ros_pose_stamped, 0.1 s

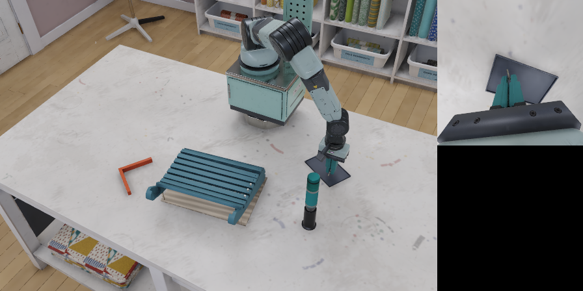R 207 361 36, 0 0 -100, 0 -100 0, 6. Camera 1338 678 1272, -59 -41 -69, -51 85 -7
pose: {position: {x: 0.2066, y: 0.3615, z: 0.0356}, orientation: {x: 1.000, y: 0.002, z: -0.001, w: 0.000}}
gripper: {position: 0.0064}

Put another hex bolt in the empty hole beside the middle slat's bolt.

pose: {position: {x: 0.2197, y: 0.3431, z: 0.0498}, orientation: {x: 0.992, y: -0.125, z: -0.001, w: 0.000}}
gripper: {position: 0.0062}
